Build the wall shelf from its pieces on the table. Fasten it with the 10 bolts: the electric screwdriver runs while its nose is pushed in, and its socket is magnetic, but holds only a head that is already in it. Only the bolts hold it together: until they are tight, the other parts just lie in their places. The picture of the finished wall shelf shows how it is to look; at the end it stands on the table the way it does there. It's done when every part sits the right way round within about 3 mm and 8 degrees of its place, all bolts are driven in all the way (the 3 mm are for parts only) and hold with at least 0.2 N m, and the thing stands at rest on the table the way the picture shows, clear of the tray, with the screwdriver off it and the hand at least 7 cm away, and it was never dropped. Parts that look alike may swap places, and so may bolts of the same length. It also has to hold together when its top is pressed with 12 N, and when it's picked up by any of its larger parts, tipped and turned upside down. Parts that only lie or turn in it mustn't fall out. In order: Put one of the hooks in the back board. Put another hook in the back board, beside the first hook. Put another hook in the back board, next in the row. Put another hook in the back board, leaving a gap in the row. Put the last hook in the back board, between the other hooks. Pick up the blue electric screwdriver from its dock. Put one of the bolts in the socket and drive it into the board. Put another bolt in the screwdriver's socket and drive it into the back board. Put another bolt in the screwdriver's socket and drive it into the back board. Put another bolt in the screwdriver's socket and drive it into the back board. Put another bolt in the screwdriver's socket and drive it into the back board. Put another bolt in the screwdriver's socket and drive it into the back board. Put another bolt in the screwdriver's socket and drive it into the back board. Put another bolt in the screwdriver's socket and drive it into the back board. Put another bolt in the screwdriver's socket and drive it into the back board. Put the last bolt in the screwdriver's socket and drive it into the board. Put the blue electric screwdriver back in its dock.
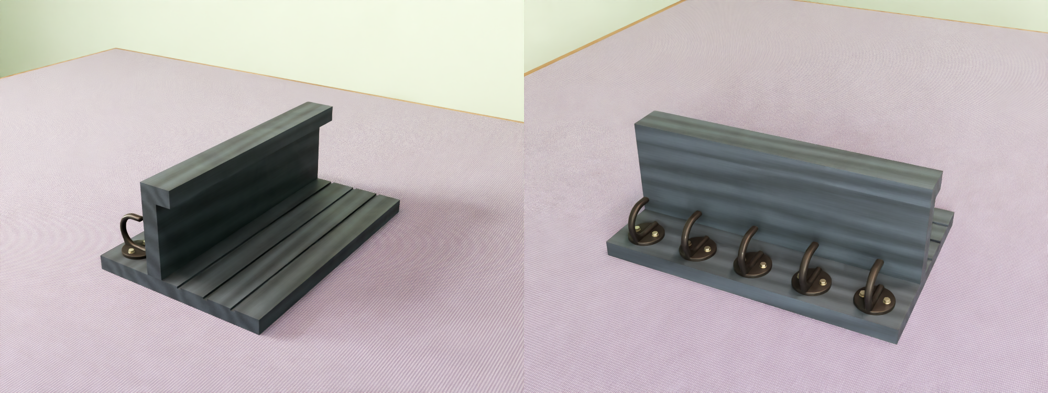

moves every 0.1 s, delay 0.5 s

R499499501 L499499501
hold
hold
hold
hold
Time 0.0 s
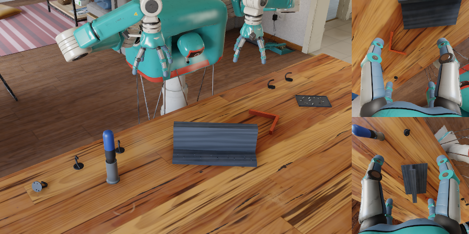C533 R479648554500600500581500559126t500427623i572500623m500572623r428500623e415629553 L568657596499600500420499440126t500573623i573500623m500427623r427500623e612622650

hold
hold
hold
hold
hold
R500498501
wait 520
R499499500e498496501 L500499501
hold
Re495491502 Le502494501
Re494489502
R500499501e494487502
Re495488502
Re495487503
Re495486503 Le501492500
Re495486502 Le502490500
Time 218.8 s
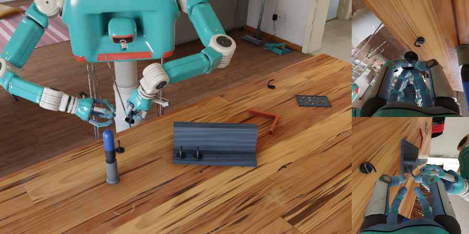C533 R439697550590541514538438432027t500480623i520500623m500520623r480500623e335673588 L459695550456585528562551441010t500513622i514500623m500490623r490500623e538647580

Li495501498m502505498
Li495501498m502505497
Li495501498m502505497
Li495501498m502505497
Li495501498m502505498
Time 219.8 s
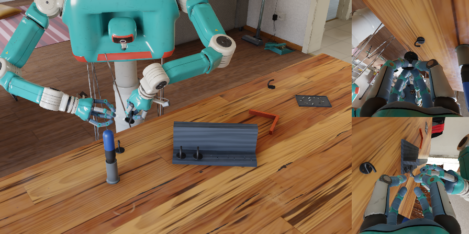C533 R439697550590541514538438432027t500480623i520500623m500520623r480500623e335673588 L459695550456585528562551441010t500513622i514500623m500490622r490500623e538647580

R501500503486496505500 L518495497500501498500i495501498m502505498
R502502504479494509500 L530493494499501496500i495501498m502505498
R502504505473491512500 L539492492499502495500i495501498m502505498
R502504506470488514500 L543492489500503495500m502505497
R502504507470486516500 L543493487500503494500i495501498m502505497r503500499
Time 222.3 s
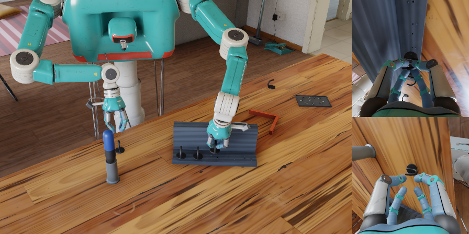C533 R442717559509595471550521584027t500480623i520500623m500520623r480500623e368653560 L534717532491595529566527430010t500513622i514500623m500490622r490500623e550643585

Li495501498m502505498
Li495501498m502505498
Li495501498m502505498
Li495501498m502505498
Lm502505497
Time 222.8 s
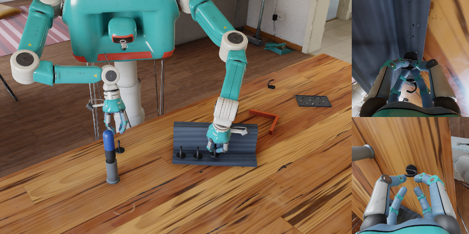C533 R442718559508595471550522584027t500480623i520500623m500520623r480500623e368653561 L534721534491595529566527430010t500513622i514500623m500490622r490500623e550645585

Lm502505497
Lm502505497
Li495501498m502504498
Lm502504498
Lm502504498
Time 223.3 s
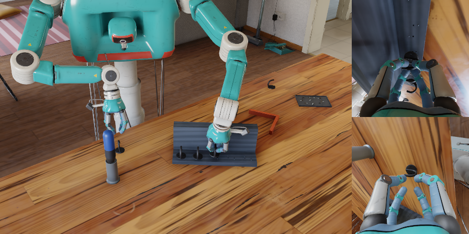C533 R442718559508595471550521584027t500480623i520500623m500520623r480500623e368653561 L534721534491595529566527430010t500513622i514500623m500490623r490500623e551645585

Lm502505498
Lm502505498
Li495501498m502505498
Lm502505497
Lm502505497
Lm502505497
Li495501497m502504498
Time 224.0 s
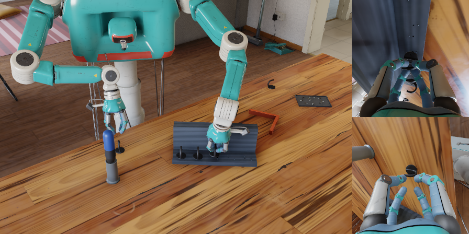C533 R442718559508595471550521584027t500480623i520500623m500520623r480500623e368653561 L534721534491595529566527430010t500513622i514500623m500490622r490500623e551645585

Li495501497m502504498
Lm502504498
Li495501498m502504498
Li495501498m502504498
Li495501498m502504498
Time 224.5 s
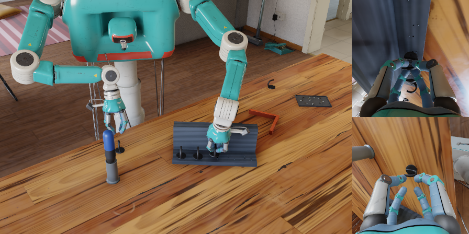C533 R442718559508595471550521584027t500480623i520500623m500520623r480500623e368653561 L534721534491595529566527430010t500513622i514500623m500490622r490500623e551645585

Li495501498m502504498
Li495501498m502504498
Li495501498m502504498
Li495501498m502504498
Li495501498m502504498
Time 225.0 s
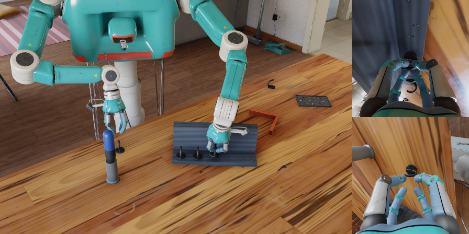C533 R442718559508595471550521584027t500480623i520500623m500520623r480500623e368653561 L534721534491595529566527430010t500513622i514500623m500490622r490500623e551645585

Li495501498m502504498
Li495501498m502504498
Lm502504498
Lm502504498
Lm502504498
Lm502504498
Lm502504498
Lm502504498
Lm502504498
Lm502504498
Lm502504498
Lm502504498
Lm502504498
Lm502504498
Lm502504498
Lm502504498
Lm502504498
Lm502504498
Lm502504498
Lm502504498
Lm502504498
Lm502504498
Lm502504498
Lm502504498
Lm502504498
Lm502504498
Lm502504498
Lm502504498
Lm502504498
Lm502504498
Lm502504498
Lm502504498
Lm502504498
Lm502504498
Lm502504498
L500499501m502504498
L500501501m501504498
L500503501499499499500m501504498
L500503501m501504498
L500502501m501504498
L500501501500499500500m501504498
Lm501504498
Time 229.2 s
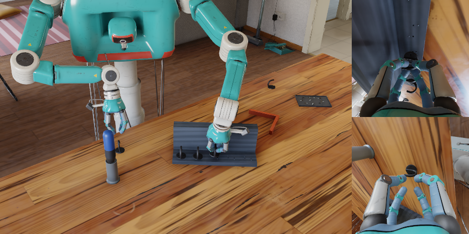C533 R442718559508595471550521584027t500480623i520500623m500520623r480500623e368653561 L534721534491595529566527430010t500513622i514500623m500490622r490500623e550645585

L499500501m501504498
Lm501504498
L500500500m501504498
Lm501504498
Lm501504498
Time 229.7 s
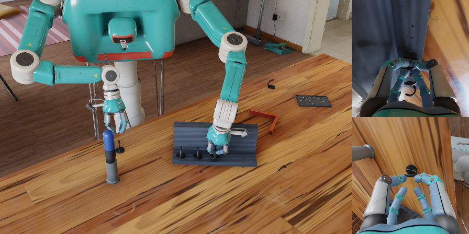C533 R442718559508595471550521584027t500480623i520500623m500520623r480500623e368653561 L534724534492596528568526431010t500513622i514500623m500490622r490500623e550646586

L500499501m501504498
Lm501504498
Lm501504498
Lm501504498
Lm501504498
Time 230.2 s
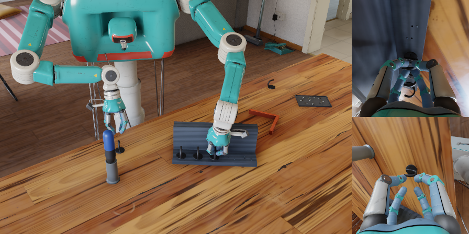C533 R442718559508595471550521584027t500480623i520500623m500520623r480500623e368653561 L534725534492596528568526431010t500513622i514500623m500490622r490500623e549647585

Lm501504498
Lm501504498
Lm501504498
Lm501504498
Lm501504498
Lm501504498
Lm501504498
Lm501504498
Lm501504498
Lm501504498
Lm501504498
Lm501504498
Lm501504498
Lm501504498
Lm501504498
Lm501504498
Lm501504498
Lm501504498
Lm501504498
Lm501504498
Lm501504498
Lm501504498
Lm501504498r504499498
Lm501504498r504499498
Lt500498499i497500499m501503499r503500499
Lt500499500i499500500m500501500r501500500
Lt500501500i501500500m500499500r499500500
Lt500502500i502500500m500498500r498500500
Lt500504500i504500500m500496500r496500500
Lt500504500i504500500m500496500r496500500
Lr496500500
Lt500499500m500495500r495500500
Lt500500501i501500500m500495500r495500500
Lt500501501i501500500
Lm500497501
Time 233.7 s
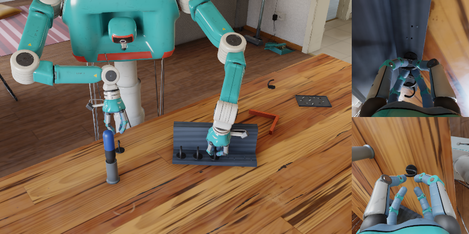C533 R442718559508595471550521584027t500480623i520500623m500520623r480500623e368653561 L534725534492596528568526431014t500516622i516500623m500488623r488500623e549647585

hold
Lt500501500
hold
hold
hold
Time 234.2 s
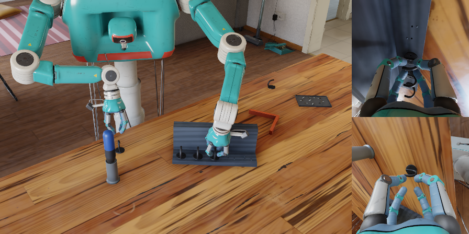C533 R442718559508595471550521584027t500480623i520500623m500520623r480500623e368653561 L534725534492596528568526431022t500518623i519500623m500482622r482500623e549647585

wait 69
R501503499
R502510497
R502514497500500501500
R501514498
R501511498
R501507498
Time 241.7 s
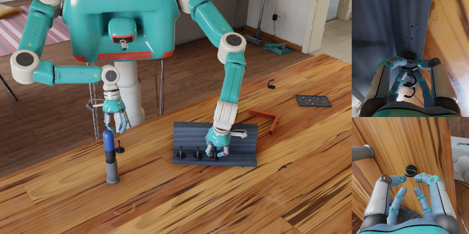C533 R442718559509595471550521584027t500480623i520500623m500520623r480500623e368653561 L534725534492596528568526431026t500519623i519500623m500480623r481500623e549647585

R501504498
R501502499
R500501500
R500501500
hold
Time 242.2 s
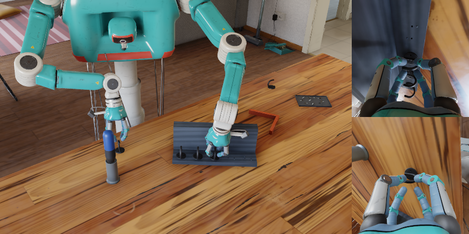C533 R443726557508595471550522584027t500480623i520500623m500520623r480500623e370656562 L534725534492596528568526431026t500519623i519500623m500480623r481500623e549647585

R500499501
hold
hold
hold
hold
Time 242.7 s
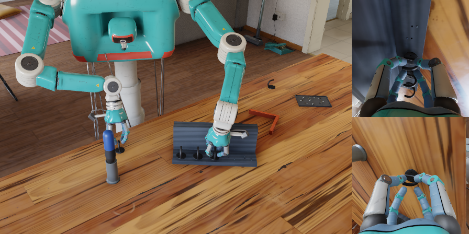C533 R443728556508595471550522584027t500480623i520500623m500520623r480500623e370657563 L534725534492596528568526431026t500519623i519500623m500480623r481500623e549647585

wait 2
Rt500504500i496500500m500495500r505500500
hold
Rt500504501i495500500m500494500r505500500
Rt500504501i495500500m500494500r506500500
Rt500504500i495500500m500494500r505500500
Rt500506500i495500500m500494500r506500500
Rt500501500i499500500m500494500r502500500
Rt500503498i495500497m500495497r505500497
Rt500505496i492500495m500492495r508500495
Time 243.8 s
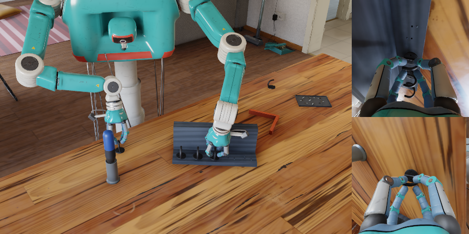C533 R443728556508595471550522584019t500484623i516500623m500516624r485500623e370657563 L534725534492596528568526431026t500519623i519500623m500480623r481500623e549647585

Ri492500496m500493495
Ri493500497r506500497
Rt500505498i494500497
hold
hold
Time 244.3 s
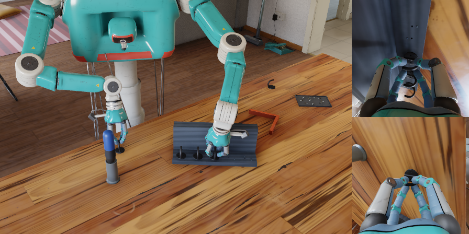C533 R443728556508595471550522584011t500486624i513500624m500511625r488500624e370657563 L534725534492596528568526431026t500519623i519500623m500480623r481500623e549647585

hold
hold
hold
hold
hold
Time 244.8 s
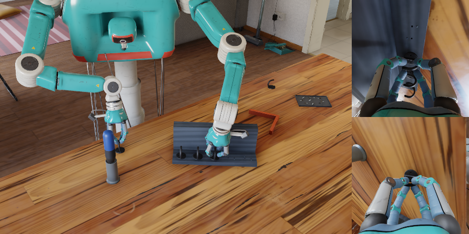C533 R443728556508595471550522584010t500487623i512500623m500510623r489500623e370657563 L534725534492596528568526431026t500519623i519500623m500480623r481500623e549647585

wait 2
Rr506499497
Ri493499497r506499497
Ri493499497r506499497
Ri493499497r506499497
Ri493499497r506499497
Ri493499497m501494497r506499497
Ri493499497m501494497r506499497
Ri493499497m501494497r506499497
Ri493499497m501494497r506499497
Ri493499497m501494497r506499497
Ri493499497m501494497r506499497
Ri493499497m501494497r506499497
Ri493499497m501494497r506499497
Ri493499497m501494497r506499497
Ri493499497m501494497r506499497
Ri493499497m501494497r506499497
Ri493499497m501494497r506499498
Ri493499497m501494497r506499498
Ri493499497m501494497r506499497
Ri493499497m501494497r506499497
Ri493499497m501494497r506499497
Ri493499497m501494497r506499497
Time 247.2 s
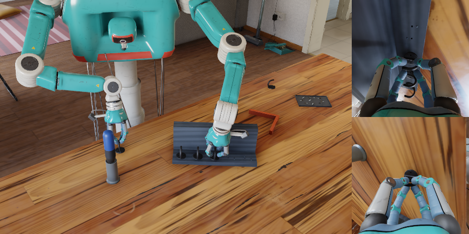C533 R443728556508595471550522584010t500487623i512500623m500511623r489500623e370657563 L534725534492596528568526431026t500519623i519500623m500480623r481500623e549647585

Ri493499497m501494497r506499497
Ri493499496m501494497r506499497
Ri493499496m501494497r506499497
Ri493499497m501494497r506499497
Ri493499497m501494497r506499497
Ri493499497m501494497r506499497
Ri493499497m501494497r506499497
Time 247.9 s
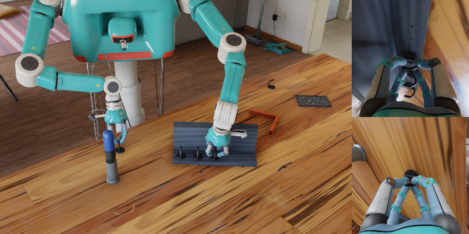C533 R443728556508595471550522584010t500487623i512500623m500511623r489500623e370657563 L534725534492596528568526431026t500519623i519500623m500480623r481500623e549647585

Ri493499497m501494497r506499497
Ri493499497m501494497r506499497
Ri493499496m501494497r506499497
Ri493499496m501494497r506499497
Ri493499497m501494497r506499497
Ri493499497m501494497r506499497
Ri493499497m501494497r506499497
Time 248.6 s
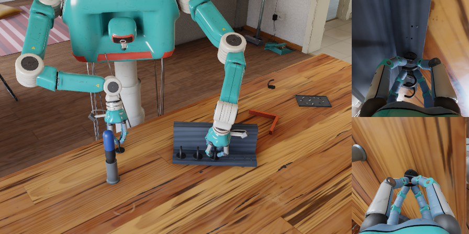C533 R443728556508595471550522584010t500487623i512500623m500511623r489500623e370657563 L534725534492596528568526431026t500519623i519500623m500480623r481500623e549647585

Ri493499497m501494497r506499497
Ri493499497m501494497r506499497
Ri493499497m501494497r506499497
Ri493499496m501494497r506499497
Ri493499496m501494497r506499497
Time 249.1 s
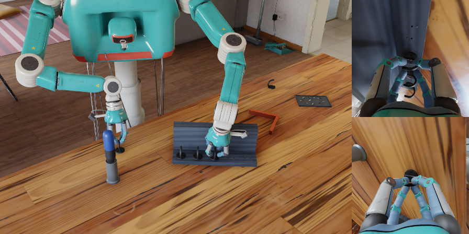C533 R443728556508595471550522584010t500487623i512500623m500511623r489500623e370657563 L534725534492596528568526431026t500519623i519500623m500480623r481500623e549647585

Ri493499497m501494497r506499497
Ri493499497m501494497r506499497
Ri493499497m501494497r506499497
Ri493499497m501494497r506499497
Ri493499497m501494497r506499497
Ri493499497m501494498r506499497
Ri493499496m501494497r506499497
Ri493499496m501494497r506499497
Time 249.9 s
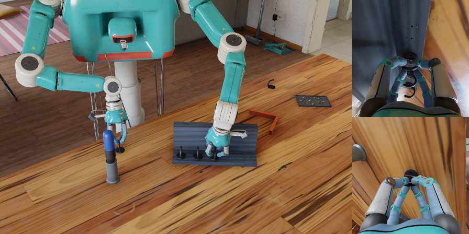C533 R443728556508595471550522584010t500487623i512500623m500511623r489500623e370657563 L534725534492596528568526431026t500519623i519500623m500480623r481500623e549647585

Ri493499497m501494497r506499497
Ri493499497m501494497r506499497
Ri493499497m501494497r506499497
Ri493499497m501494497r506499497
Ri493499497m501494497r506498497
Ri493499497m501494497r506498497
